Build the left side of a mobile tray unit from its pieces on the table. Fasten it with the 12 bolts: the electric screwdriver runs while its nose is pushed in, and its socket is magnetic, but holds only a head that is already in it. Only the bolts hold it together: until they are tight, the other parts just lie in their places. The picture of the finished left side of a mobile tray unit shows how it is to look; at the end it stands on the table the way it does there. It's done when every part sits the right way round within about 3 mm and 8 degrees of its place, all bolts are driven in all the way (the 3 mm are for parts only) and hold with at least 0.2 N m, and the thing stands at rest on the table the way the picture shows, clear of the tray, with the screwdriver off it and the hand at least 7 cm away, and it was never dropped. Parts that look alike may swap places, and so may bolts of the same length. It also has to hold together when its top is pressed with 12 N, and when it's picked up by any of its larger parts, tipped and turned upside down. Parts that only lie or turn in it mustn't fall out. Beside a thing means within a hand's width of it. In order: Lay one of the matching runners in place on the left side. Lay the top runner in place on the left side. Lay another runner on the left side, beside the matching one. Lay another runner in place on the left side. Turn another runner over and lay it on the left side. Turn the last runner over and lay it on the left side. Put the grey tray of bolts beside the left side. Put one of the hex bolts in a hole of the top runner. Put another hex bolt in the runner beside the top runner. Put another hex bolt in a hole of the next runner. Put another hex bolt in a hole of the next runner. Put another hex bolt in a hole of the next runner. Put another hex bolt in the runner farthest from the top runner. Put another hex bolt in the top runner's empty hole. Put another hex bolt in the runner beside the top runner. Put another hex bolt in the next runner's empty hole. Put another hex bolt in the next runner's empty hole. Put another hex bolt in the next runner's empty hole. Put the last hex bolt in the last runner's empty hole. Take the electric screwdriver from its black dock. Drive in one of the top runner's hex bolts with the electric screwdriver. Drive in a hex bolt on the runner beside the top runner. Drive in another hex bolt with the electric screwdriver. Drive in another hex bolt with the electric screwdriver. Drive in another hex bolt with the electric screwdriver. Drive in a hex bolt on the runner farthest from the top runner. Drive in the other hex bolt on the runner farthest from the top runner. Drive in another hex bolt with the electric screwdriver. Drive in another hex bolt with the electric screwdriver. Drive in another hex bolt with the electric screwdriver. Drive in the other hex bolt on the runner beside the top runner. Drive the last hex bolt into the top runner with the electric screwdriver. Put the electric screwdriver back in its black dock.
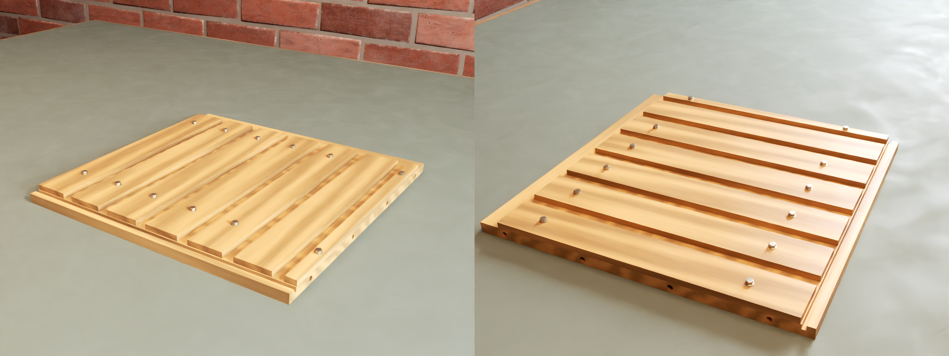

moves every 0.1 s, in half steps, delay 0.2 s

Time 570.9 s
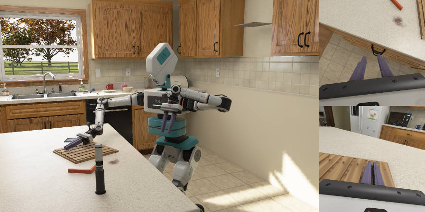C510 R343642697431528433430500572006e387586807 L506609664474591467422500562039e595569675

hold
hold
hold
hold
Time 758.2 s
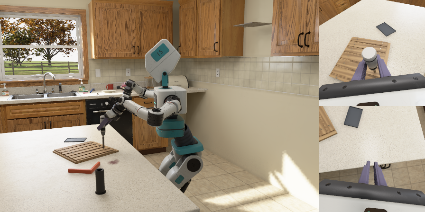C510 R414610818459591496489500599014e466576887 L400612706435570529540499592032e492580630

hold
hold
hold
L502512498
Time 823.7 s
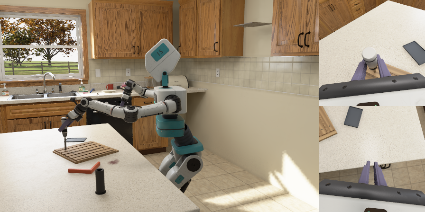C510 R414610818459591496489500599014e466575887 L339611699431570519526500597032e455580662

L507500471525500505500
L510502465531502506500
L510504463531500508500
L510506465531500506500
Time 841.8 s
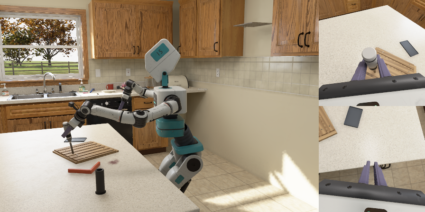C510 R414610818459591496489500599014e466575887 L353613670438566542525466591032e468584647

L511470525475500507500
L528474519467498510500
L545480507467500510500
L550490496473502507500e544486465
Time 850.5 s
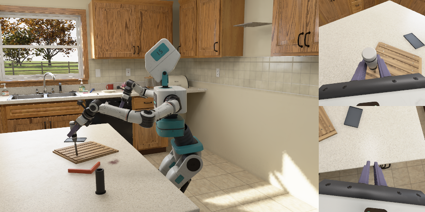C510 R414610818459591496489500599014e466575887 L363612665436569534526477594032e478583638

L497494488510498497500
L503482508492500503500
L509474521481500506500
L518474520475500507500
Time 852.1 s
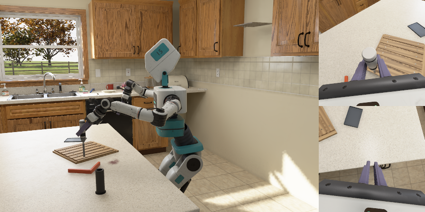C510 R414610818459591496489500599014e466575887 L379608656432571519526499597032e496579629

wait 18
L502500498
L504504498
L504508498
L502508500498500500500
L504504500
L506502499500500500500
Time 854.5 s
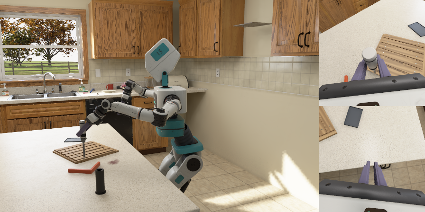C510 R414610818459591496489500599014e466575887 L380609656432571519526499597032e497579628

L504504502
L501504506
L496504504
L494504501
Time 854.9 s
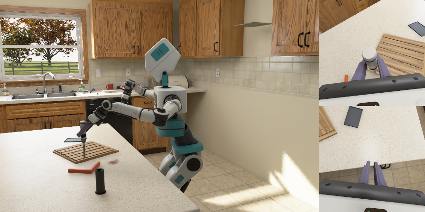C510 R414610818459591496489500599014e466575887 L380609656431570519526500597032e498579628

L496504496
L499502492
L501504494
L502504498
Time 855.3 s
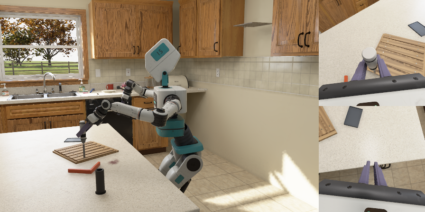C510 R414610818459591496489500599014e466575887 L380609656432571519526499597032e497580628

L502508502
L502512502
L502514500
L502516498
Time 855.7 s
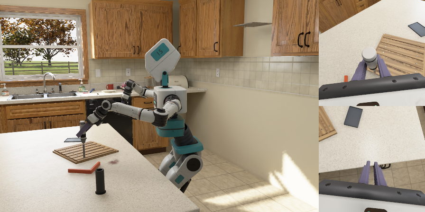C510 R414610818459591496489500599014e466575887 L380609656431570519526499597032e498580628

hold
hold
hold
hold
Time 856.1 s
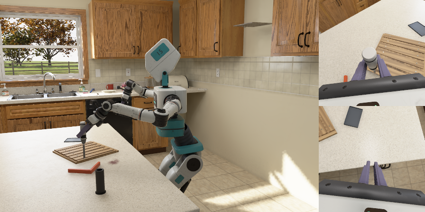C510 R414610818459591496489500599014e466575887 L380610656431570519526499597032e498580628

hold
hold
L502512500
L502514500
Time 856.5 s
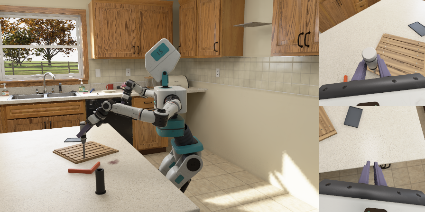C510 R414610818459591496489500599014e466575887 L380610656431570519526499597032e498580628

L502514498
L502514498
hold
hold
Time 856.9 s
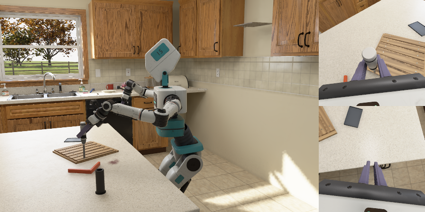C510 R414610818459591496489500599014e466575887 L380611656431570519526499597032e499580628

hold
hold
hold
hold
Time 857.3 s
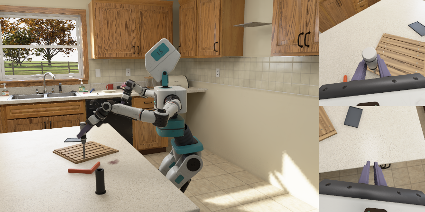C510 R414610818459591496489500599014e466575887 L380611656431570519526499597032e499580628

L502514498
hold
hold
hold
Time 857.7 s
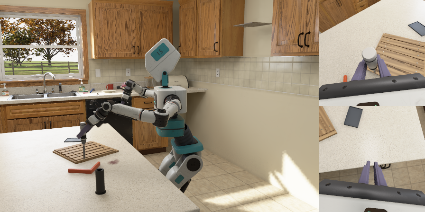C510 R414610818459591496489500599014e466575887 L380611656431570519526499597032e499580628

hold
hold
hold
L502512500
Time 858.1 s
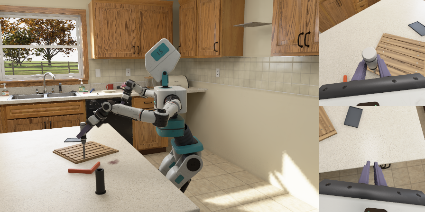C510 R414610818459591496489500599014e466575887 L380611656431570519526499597032e499580628

L502514500
hold
hold
hold
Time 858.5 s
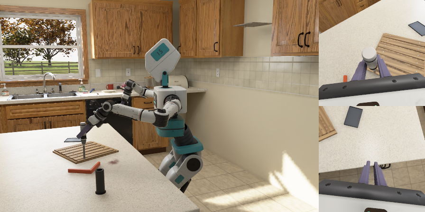C510 R414610818459591496489500599014e466575887 L380611656431570519526499597032e499580628

hold
hold
hold
L500512498
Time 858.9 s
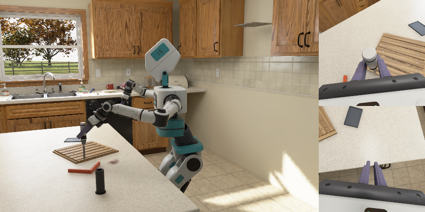C510 R414610818459591496489500599014e466575887 L380611656431570519526499597032e499580628

hold
L502512500
hold
hold
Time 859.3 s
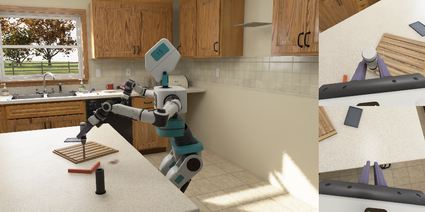C510 R414610818459591496489500599014e466575887 L380611656431570519526499597032e499580628

hold
L502514498
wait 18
L502510498
L500506498
L497504494502500496500
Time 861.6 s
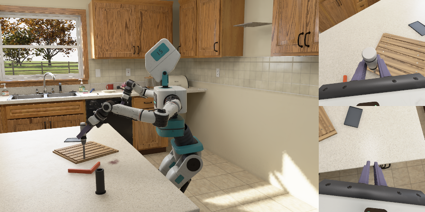C510 R414610818459591496489500599014e466575887 L380611656431570519526499597032e499580628

L495500489507500495500
L493500479515500494500
L492504469525500491500
L490506463529500491500
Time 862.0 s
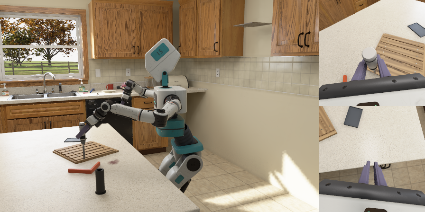C510 R414610818459591496489500599014e466575887 L379611654433570524526491596032e497581628

L492508463531500490500
L492504469525498493500
L496498480516498496500
L500486498500498500500e500488498
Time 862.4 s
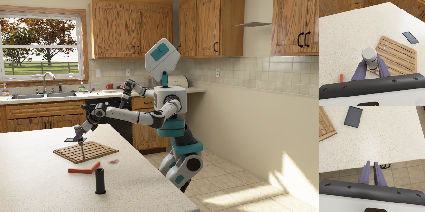C510 R414610818459591496489500599014e466575887 L377612646438567541525468591032e492583631

L505474511486498504500
L513468505478492505500
L522470483480484502500
L531470454486474500500
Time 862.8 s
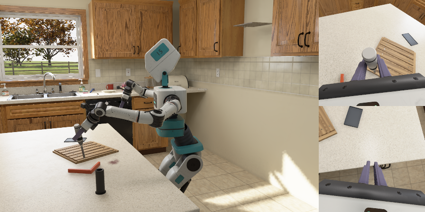C510 R414610818459591496489500599014e466575887 L378608646436569534522475594032e495580629

L538468425492464499500
L542468409494458497500
L543470402494456497500
L545470400496456496500
